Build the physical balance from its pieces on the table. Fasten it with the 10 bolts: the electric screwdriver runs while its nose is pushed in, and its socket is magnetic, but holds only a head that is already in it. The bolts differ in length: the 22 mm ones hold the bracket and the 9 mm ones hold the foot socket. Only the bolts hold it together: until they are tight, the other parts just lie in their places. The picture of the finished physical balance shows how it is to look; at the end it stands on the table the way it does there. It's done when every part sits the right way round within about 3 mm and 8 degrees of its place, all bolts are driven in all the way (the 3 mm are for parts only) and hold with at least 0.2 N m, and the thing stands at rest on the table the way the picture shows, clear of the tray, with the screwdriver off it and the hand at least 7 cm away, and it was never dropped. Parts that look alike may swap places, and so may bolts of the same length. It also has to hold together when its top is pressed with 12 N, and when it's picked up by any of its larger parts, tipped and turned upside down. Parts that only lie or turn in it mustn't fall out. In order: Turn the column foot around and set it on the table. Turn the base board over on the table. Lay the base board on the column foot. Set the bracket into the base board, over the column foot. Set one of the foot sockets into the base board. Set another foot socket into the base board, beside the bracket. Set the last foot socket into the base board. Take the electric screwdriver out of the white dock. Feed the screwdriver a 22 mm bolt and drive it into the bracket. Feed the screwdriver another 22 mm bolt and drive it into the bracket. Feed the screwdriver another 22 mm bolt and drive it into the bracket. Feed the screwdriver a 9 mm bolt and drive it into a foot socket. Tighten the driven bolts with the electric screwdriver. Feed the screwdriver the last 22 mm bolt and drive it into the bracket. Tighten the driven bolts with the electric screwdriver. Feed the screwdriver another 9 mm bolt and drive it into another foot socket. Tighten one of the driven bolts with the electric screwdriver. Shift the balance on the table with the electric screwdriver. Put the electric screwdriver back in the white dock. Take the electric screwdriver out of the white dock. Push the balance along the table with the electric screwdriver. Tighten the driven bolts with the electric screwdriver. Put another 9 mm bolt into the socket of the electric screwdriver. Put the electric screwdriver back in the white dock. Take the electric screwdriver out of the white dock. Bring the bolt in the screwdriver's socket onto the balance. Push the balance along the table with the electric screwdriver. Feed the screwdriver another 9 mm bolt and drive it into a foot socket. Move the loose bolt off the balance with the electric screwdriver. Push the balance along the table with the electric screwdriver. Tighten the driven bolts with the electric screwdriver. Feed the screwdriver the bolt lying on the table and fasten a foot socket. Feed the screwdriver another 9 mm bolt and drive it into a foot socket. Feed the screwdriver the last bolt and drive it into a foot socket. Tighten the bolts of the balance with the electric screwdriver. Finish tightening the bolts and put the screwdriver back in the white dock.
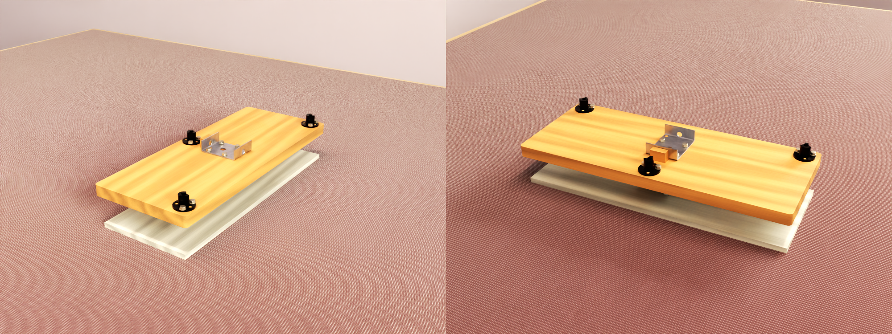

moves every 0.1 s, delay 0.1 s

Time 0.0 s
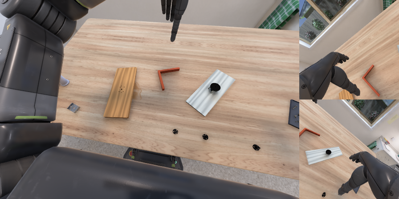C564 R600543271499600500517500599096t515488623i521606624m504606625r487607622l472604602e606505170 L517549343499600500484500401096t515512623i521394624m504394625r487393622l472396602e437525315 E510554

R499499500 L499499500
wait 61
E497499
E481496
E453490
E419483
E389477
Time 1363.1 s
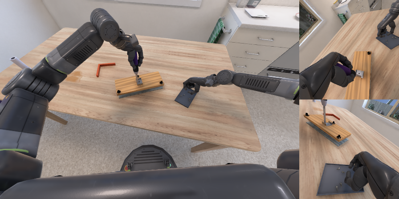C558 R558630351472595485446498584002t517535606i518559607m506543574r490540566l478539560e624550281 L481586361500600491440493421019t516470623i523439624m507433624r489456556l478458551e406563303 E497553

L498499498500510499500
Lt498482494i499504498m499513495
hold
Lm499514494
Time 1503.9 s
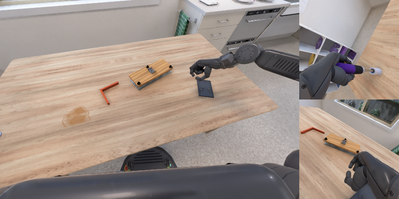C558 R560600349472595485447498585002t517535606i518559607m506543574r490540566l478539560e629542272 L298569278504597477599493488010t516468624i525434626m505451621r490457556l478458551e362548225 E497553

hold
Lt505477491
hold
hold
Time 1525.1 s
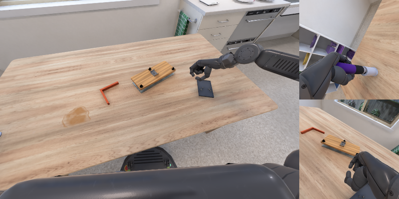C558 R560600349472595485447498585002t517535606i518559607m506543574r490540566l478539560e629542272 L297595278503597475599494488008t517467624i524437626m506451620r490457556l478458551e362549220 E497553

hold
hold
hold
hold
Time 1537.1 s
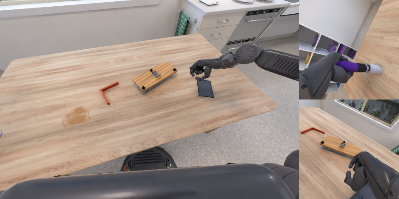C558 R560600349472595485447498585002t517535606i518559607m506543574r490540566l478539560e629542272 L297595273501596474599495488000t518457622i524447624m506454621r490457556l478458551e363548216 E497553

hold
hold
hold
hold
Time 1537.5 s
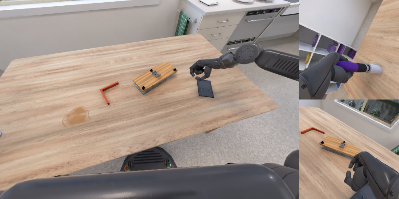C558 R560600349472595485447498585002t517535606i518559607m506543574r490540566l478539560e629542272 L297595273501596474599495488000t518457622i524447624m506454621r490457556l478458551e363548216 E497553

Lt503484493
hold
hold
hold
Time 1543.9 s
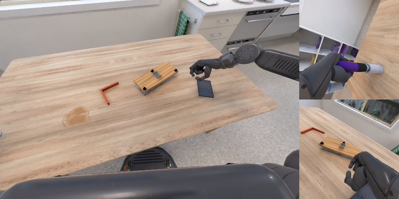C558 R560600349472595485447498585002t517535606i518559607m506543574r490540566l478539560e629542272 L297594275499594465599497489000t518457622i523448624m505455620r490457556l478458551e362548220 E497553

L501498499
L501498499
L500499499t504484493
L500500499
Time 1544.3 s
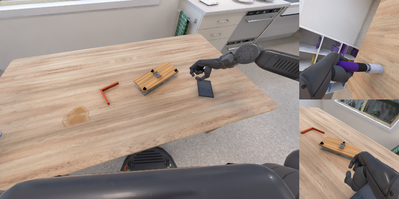C558 R560600349472595485447498585002t517535606i518559607m506543574r490540566l478539560e629542272 L297594275498594465599497489000t518457622i523448624m505455620r490457556l478458551e362548220 E497553

hold
L501500500
L501500500
L501501500t505485494
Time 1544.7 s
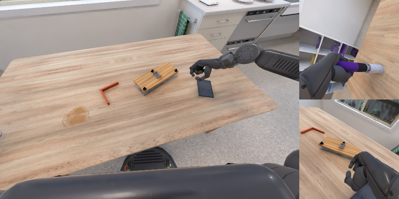C558 R560600349472595485447498585002t517535606i518559607m506543574r490540566l478539560e629542272 L297595275499594465599497489000t518457622i523448624m505456620r490457556l478458551e362548220 E497553

L501501500
L501501501
L501501501
L501501501t505484493
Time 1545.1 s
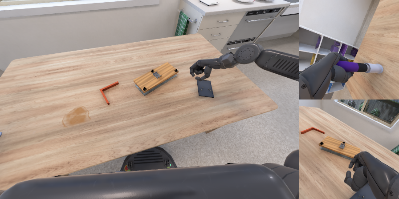C558 R560600349472595485447498585002t517535606i518559607m506543574r490540566l478539560e629542272 L297596275499594465599497489000t518457623i523448624m505456620r490457556l478458551e362548220 E497553

L501498501
hold
Li497513494
hold
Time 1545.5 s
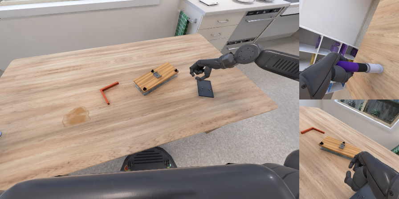C558 R560600349472595485447498585002t517535606i518559607m506543574r490540566l478539560e629542272 L297596275499594465599497489000t518457622i523448624m505456620r490457556l478458551e362548220 E497553

hold
hold
hold
hold
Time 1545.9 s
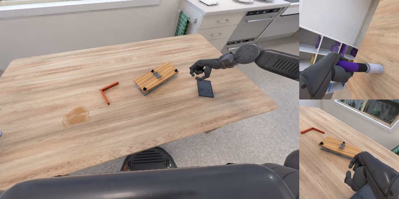C558 R560600349472595485447498585002t517535606i518559607m506543574r490540566l478539560e629542272 L297596275499594465599497489000t518457622i523448624m505456620r490457556l478458551e362548220 E497553

hold
hold
hold
hold
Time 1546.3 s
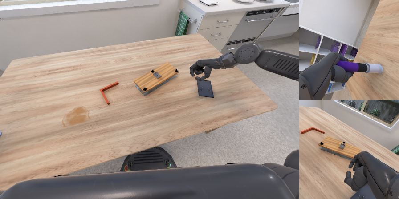C558 R560600349472595485447498585002t517535606i518559607m506543574r490540566l478539560e629542272 L297596275499594465599497489000t518457622i523448624m505456620r490457556l478458551e362548220 E497553

hold
hold
hold
hold
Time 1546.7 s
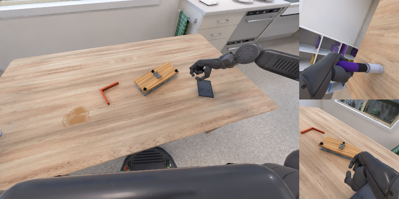C558 R560600349472595485447498585002t517535606i518559607m506543574r490540566l478539560e629542272 L297596275499594465599497489000t518457622i523448624m505456620r490457556l478458551e362548220 E497553

hold
hold
hold
Li497514494
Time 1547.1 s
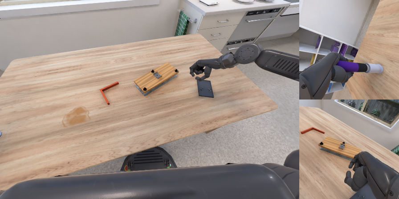C558 R560600349472595485447498585002t517535606i518559607m506543574r490540566l478539560e629542272 L297596275499594465599497489000t518457622i523448624m505456620r490457556l478458551e362548220 E497553

hold
hold
Li495514493m500501500
hold
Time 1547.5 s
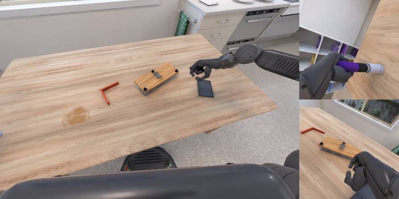C558 R556598349472595485447498584002t517535606i518559607m506543574r490540566l478539560e625541272 L293595274498594465599497489000t519457622i525448625m505456620r490457556l478458551e358547220 E497553

Lt505484493
Li495514493
hold
Lm500501500
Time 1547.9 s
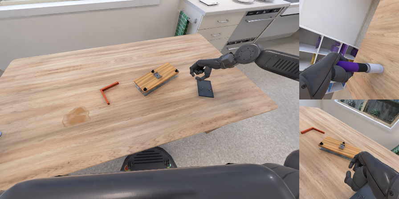C558 R560600349472595485447498585002t517535606i518559607m506543574r490540566l478539560e629542272 L297596275499594465599497489000t518457622i522448624m505456620r490457556l478458551e362548220 E497553

Li498514494
Li499513494
hold
Li498514493
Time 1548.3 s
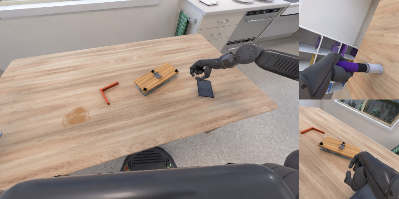C558 R560600349472595485447498585002t517535606i518559607m506543574r490540566l478539560e629542272 L297596275499594465599497489000t518457622i522448625m505457620r490457556l478458551e362548220 E497553

Lt506483493
hold
Lt500480491i501511496
hold
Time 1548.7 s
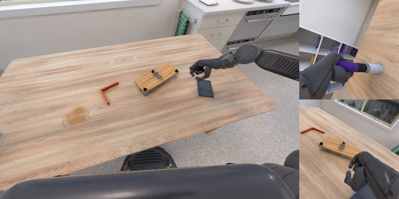C558 R560600349472595485447498585002t517535606i518559607m506543574r490540566l478539560e629542272 L297596275499594465599497488000t517457623i519448624m505457620r490457556l478458551e362548220 E497553

hold
Lm500501499
Lt502482492i497512494
hold
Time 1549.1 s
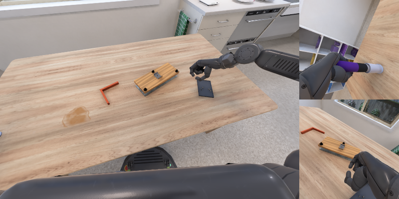C558 R556598349472595485447498584002t517535606i518559607m506543574r490540566l478539560e625541272 L293595274499594465599497489000t517456622i523448625m505457620r490457556l478458551e358547220 E497553

Lt501487495i498509497m500501500
Lt500496499i500502500
Lt500501500i500499500m500499500
Lt500501500i500499500m500498500
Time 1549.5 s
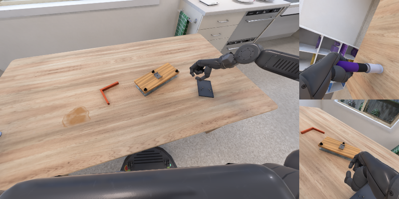C558 R560600349472595485447498585002t517535606i518559607m506543574r490540566l478539560e629542272 L297596275498594465599497489000t517457623i524447626m505457620r490457556l478458551e362548220 E497553

Lt500501499i500498499m500497500
Lt500502500i500498500m500496501
L501499500500500500500t499508501i500492500m500489503r500501502l500501501
L501499500t498518502i501487500m500484504r500502504l501502503
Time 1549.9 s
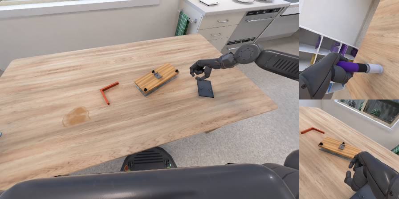C558 R560600349472595485447498585002t517535606i518559607m506543574r490540566l478539560e629542272 L297596275499594466599497489000t517459622i523444625m505454620r490457556l478458551e362548220 E497553

Lt498526501i500483500m501478504r500501503l501503504
Lt499528499i500484500m501480502r500501506l501501505
Lt500512500i500490500m501485501
Lt500500501i500496500r500501505l500501502
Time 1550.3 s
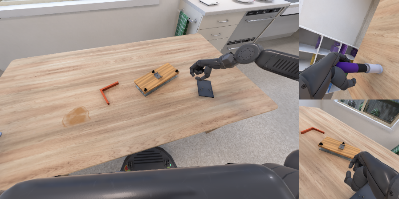C558 R560600349472595485447498585002t517535606i518559607m506543574r490540566l478539560e629542272 L297596275499594465599497489046t515488624i524425625m506428624r490459562l479461556e362548220 E497553

Lt500494501m500496501r500500502l500500502
L501497500r500500502l500500502
L501495500m500499500
L501491500
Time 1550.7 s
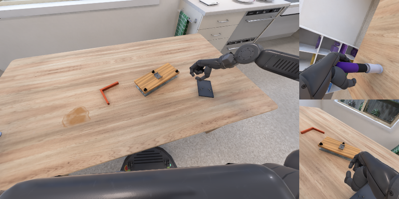C558 R560600349472595485447498585002t517535606i518559607m506543574r490540566l478539560e629542272 L297596275499594465599497489046t515484625i524423625m506423625r490460566l479461559e362548220 E497553

L501486500
L501478500
L501472501
L501470501
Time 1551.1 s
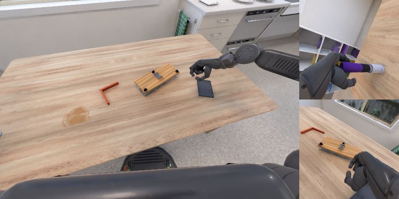C558 R560600349472595485447498585002t517535606i518559607m506543574r490540566l478539560e629542272 L297590275499594466599497489046t515484625i524423625m506423625r490460566l479461559e362548220 E497553

L501470500
L501469500
L501470500501500500500
L502473503505500499500
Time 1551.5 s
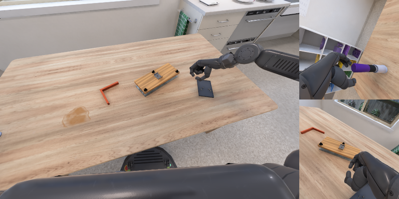C558 R560600349472595485447498585002t517535606i518559607m506543574r490540566l478539560e629542272 L297578275499594466599497489046t515484625i524423625m506423625r490460566l479461559e362548222 E497553

L502478507509500497500
L503485512514500495500
L503491514517500495500
L502495512515499496500
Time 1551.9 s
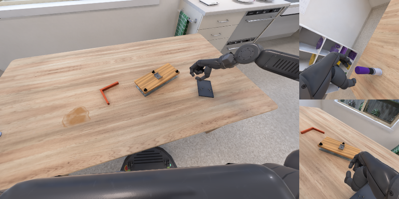C558 R560600349472595485447498585002t517535606i518559607m506543574r490540566l478539560e629542272 L298571280504598483599494488046t515484625i524423625m506423625r490460566l479461559e362548223 E497553

L502496508511499497500
hold
hold
hold
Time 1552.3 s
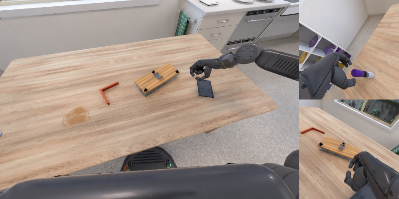C558 R560600349472595485447498585002t517535606i518559607m506543574r490540566l478539560e629542272 L298570282507599493599492488046t515484625i524423625m506423625r490460566l479461559e362548222 E497553

hold
hold
hold
hold
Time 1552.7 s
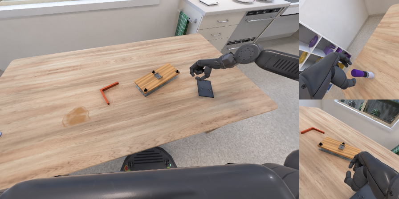C558 R560600349472595485447498585002t517535606i518559607m506543574r490540566l478539560e629542272 L298570282507599493599492488046t515484625i524423625m506423625r490460566l479461559e362548222 E497553

hold
hold
hold
hold
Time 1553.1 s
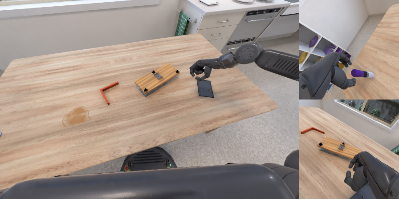C558 R560600349472595485447498585002t517535606i518559607m506543574r490540566l478539560e629542272 L298570282507599493599492488046t515484625i524423625m506423625r490460566l479461559e362548222 E497553

hold
hold
hold
hold
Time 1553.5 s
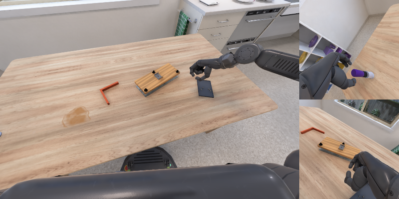C558 R560600349472595485447498585002t517535606i518559607m506543574r490540566l478539560e629542272 L298570282507599493599492488046t515484625i524423625m506423625r490460566l479461559e362548222 E497553

hold
hold
hold
hold
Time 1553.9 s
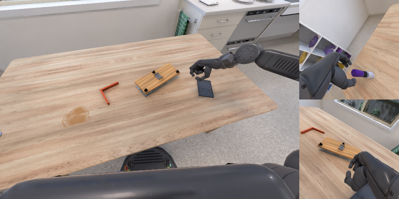C558 R560600349472595485447498585002t517535606i518559607m506543574r490540566l478539560e629542272 L298570282507599493599492488046t515484625i524423625m506423625r490460566l479461559e362548222 E497553

hold
hold
hold
hold
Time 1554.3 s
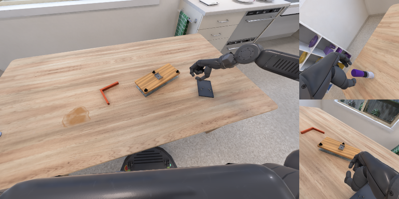C558 R560600349472595485447498585002t517535606i518559607m506543574r490540566l478539560e629542272 L298570282507599493599492488046t515484625i524423625m506423625r490460566l479461559e362548222 E497553

hold
hold
hold
hold
